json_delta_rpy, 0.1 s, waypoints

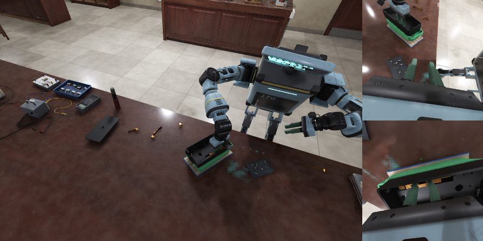R 592 -265 98, 0 0 -100, 84 -54 0, 26. L 428 62 261, 0 -78 -63, -100 0 0, 30. Base. Camera 1272 -223 1009, -65 -26 -72, -39 92 1

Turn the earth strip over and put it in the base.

{"right": {"position": {"x": 0.0, "y": 0.0, "z": 5.0}, "rotation": {"roll": 0.1, "pitch": 0.0, "yaw": -0.2}}, "left": {"position": {"x": -1.1, "y": 13.8, "z": -7.7}, "rotation": {"roll": 0.1, "pitch": -0.2, "yaw": -0.1}, "grip": 0.36}}
